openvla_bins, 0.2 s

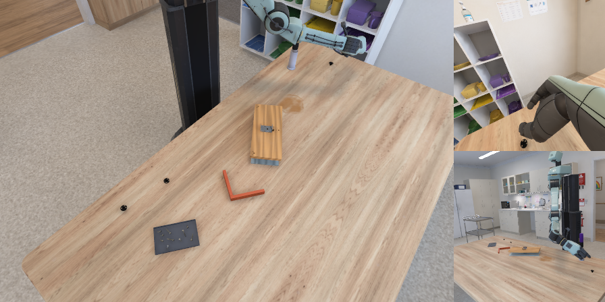R 610 -541 1462, -16 -19 97, 97 -18 13, 21, tips 19 28 149, 20 83 150, 8 52 89, -13 49 80. Base. Camera 945, 0 -63 -78

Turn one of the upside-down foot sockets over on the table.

128 133 135 128 128 128 46 128 128 128 128 128 128 128 128 128 128 128 128 128 128 128
